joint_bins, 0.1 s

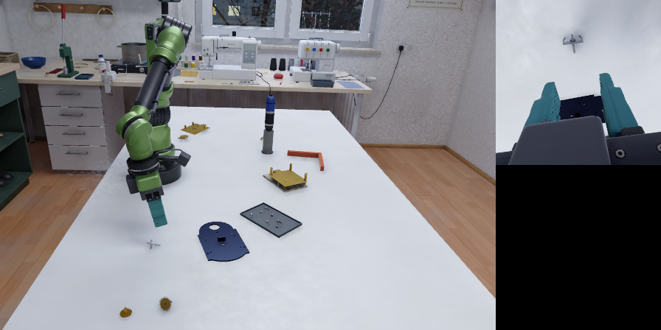R joints 52 32 -42 105 18 69 34, 75 -397 87, 18 5 -98, -26 97 0, 46. Camera 222 -1189 571, 7 91 -41, 100 -5 4

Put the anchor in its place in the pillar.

128 136 122 129 141 128 120 125
